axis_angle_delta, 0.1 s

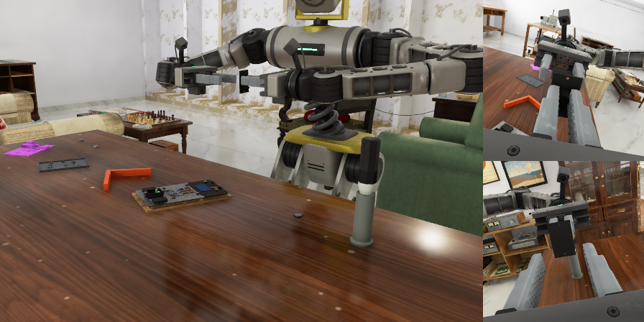R 399 -51 1074, 0 100 0, 100 0 0, 44. L 397 25 1079, 0 -100 -2, -100 0 4, 12. Base. Camera 1239 701 1194, -74 -61 -28, -64 77 2

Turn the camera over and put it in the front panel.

right position: 0.0 0.0 0.0
left position: 0.2 -1.3 0.1; rotation: -0.38 -0.92 -0.13 2.2; gripper: 0.7
